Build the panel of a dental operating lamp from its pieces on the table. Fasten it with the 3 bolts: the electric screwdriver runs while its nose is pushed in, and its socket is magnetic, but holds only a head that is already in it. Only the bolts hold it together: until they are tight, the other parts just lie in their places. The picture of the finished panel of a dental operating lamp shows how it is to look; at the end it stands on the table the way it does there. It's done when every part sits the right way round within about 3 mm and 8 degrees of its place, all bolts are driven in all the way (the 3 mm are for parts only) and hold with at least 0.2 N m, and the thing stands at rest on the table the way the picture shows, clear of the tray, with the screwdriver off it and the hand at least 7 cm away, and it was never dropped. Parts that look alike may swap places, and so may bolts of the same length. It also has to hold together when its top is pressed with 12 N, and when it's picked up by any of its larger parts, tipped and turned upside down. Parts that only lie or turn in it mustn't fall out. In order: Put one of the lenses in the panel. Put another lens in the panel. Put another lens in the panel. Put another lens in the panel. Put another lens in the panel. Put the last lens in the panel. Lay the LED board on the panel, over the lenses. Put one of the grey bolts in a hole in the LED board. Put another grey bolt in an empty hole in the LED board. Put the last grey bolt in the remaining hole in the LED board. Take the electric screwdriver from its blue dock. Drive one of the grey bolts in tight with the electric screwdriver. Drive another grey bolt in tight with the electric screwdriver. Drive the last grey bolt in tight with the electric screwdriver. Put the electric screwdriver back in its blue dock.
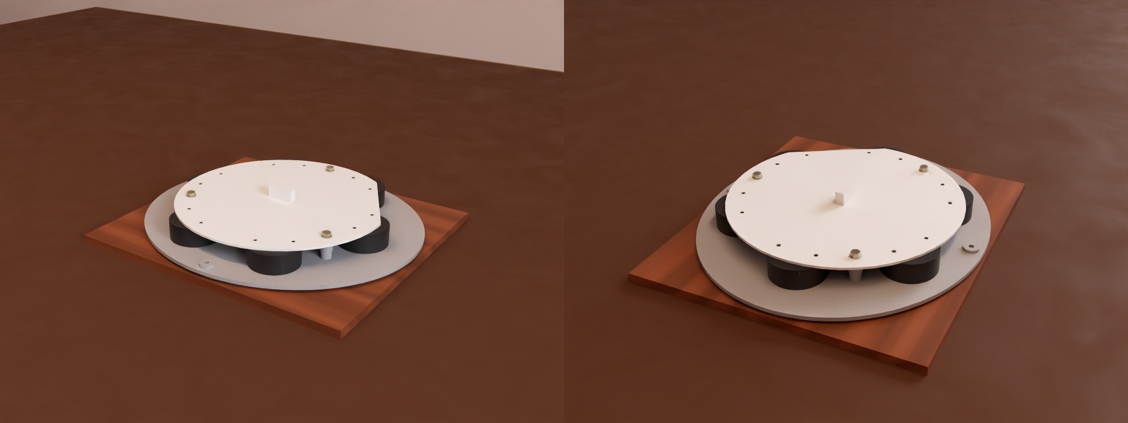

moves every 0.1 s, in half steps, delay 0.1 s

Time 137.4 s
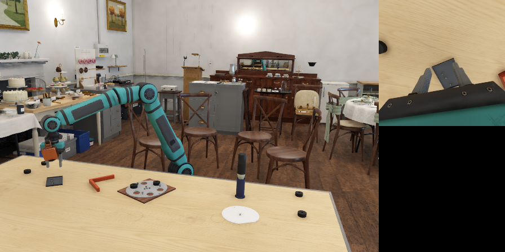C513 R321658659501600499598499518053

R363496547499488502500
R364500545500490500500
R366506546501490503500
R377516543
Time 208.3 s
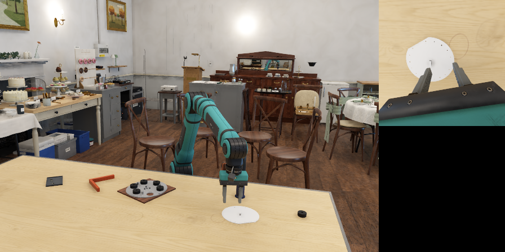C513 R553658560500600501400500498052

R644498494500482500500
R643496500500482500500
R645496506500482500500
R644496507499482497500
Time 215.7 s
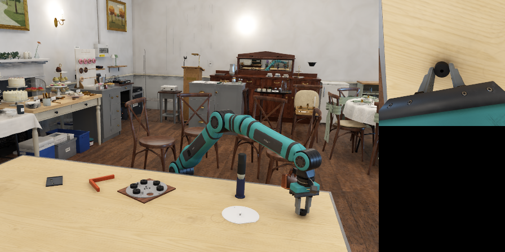C513 R621666561501600501403501474035

R419408495500512500500
R395412493500518500500
R381420493500524500500
R372430492500530500500
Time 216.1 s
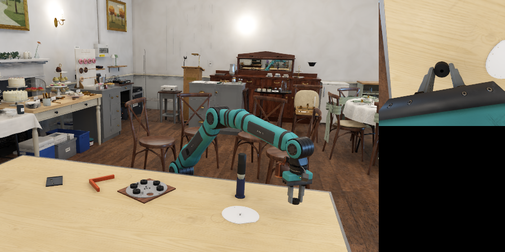C513 R608653560501600501402501481035

R369440495502536501500
R364450499502538501500
R360458506499540502500
R360470515499538502500
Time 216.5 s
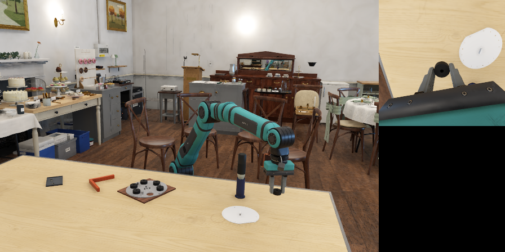C513 R587644559501600501400501501035

R359476521499538502500
R360484527500540500500
R362490532500540500500
R361496538500540500500
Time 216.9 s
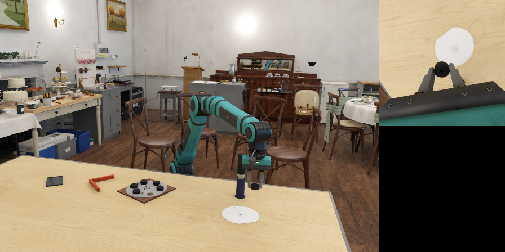C513 R565640562501600500403501523035

R363502544502540501500
R363506547502540501500
R366510550502538501500
R368512551500538500500
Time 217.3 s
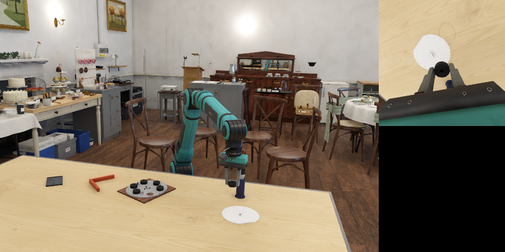C513 R543641568501600501410501544035

R369514552500538500500
R370518555500540500500
R370522555501540503500
R372522556501540503500
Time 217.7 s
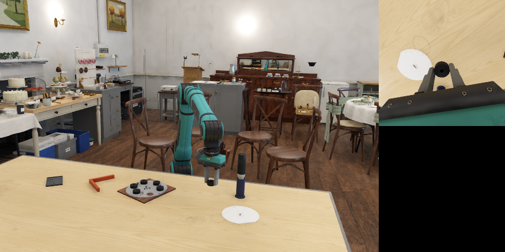C513 R521644577502600501422501563035

R372522556501540503500
R371522558500540500500
R369522557500538500500
R368522558500538500500
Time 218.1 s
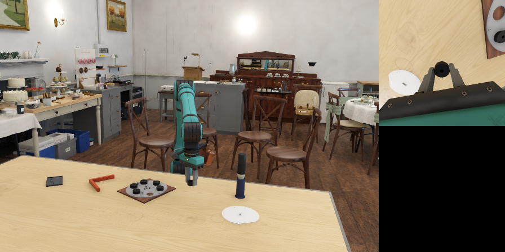C513 R500648585502600500438501579035

R369524557500538500500
R371526558501536503500
R371530558501530503500
R375536555501524503500
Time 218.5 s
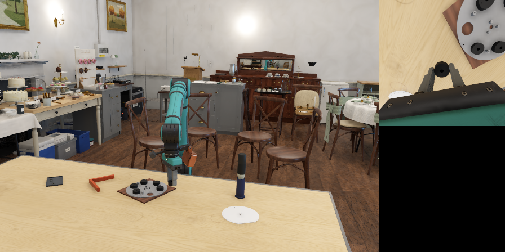C513 R479653594502600500456501590035

R386544552500518500500
R409552542500512500500
R436556529
R465550518
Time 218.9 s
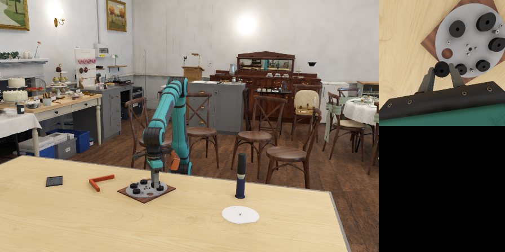C513 R461660602502600500465501594035

R484538509
R497522505
hold
hold
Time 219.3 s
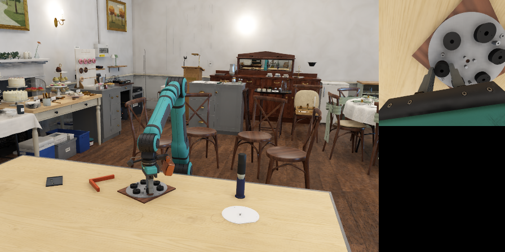C513 R458666603502600500466500594035

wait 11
R501498503
R503500504499502502500
R503504504
R503504504
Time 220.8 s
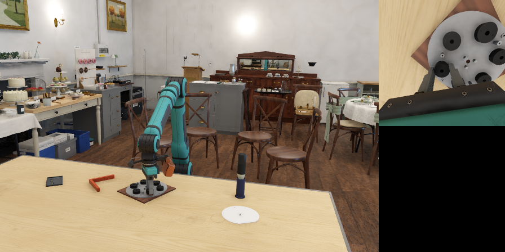C513 R458667604501600500466500594035

R502504501
R502504501
hold
hold
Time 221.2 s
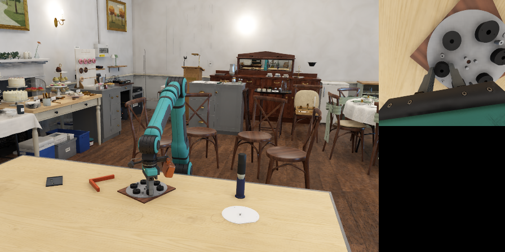C513 R458668604501600500466500594035

R503498504
R501498503
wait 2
R502498501
hold
R502500501
hold
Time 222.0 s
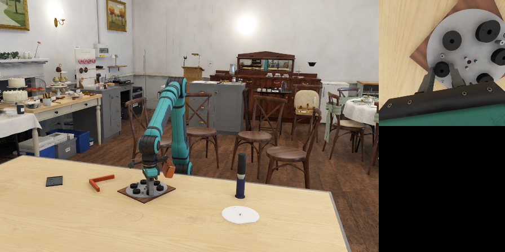C513 R458669604501600500466500594035

hold
R501498503
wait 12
R501498503500500500514
R501498503500500500509
hold
hold
hold
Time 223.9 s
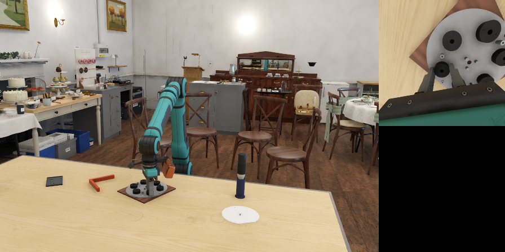C513 R458669604501600500466501594035

hold
hold
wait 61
R502494501
R502484501
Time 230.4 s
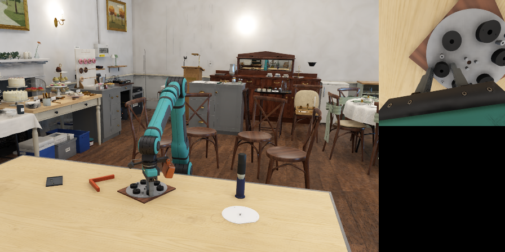C513 R458669604501600500466500594044

R505470498
R513454493
R527446480500498500503
R550448459500492500500
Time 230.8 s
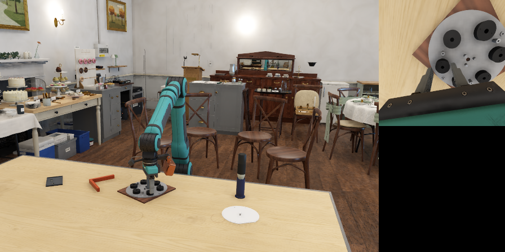C513 R460663602501600500466500594047

R570458438500486500494
R590472421500476500500
R599482413500470500496
R608490410500464500500
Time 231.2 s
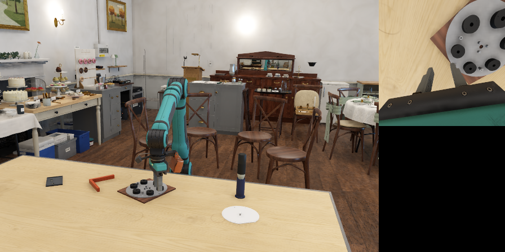C513 R472658591501600500456500590038

R609494411500462500500
R615498417500460500500
R619498423498460499496
R626498432498460499500
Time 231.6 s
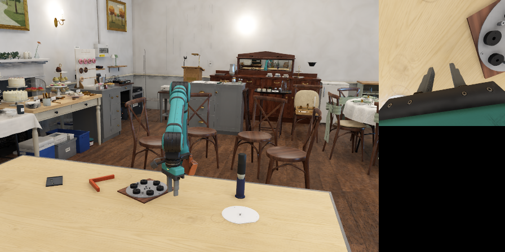C513 R490658577500600501437500578034

R631498439498460499497
R634498445498460499500
R637498453500460500500
R640498464500460500500
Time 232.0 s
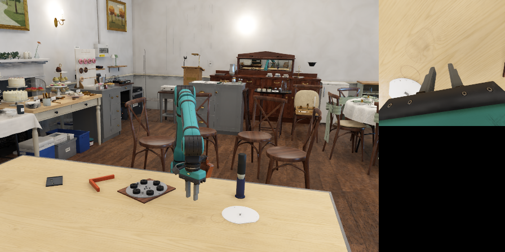C513 R509658568500600501423500564031

R641498474500460500495
R644498482498460499500
R642500486499462497500
R641506488499464497500
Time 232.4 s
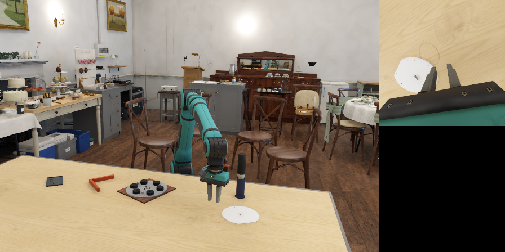C513 R535658563500600501410500543026

R632514487499470497500
R613526488500480500500
R586530492500488500503
R552532496
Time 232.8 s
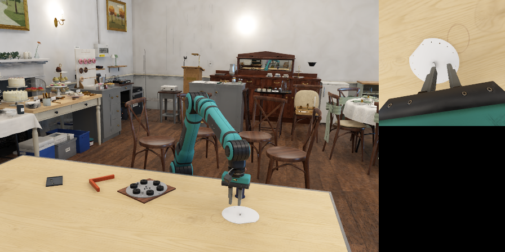C513 R554662561500600501405500530029

R526524498499498497495
R507514499
hold
R499500502500500500500
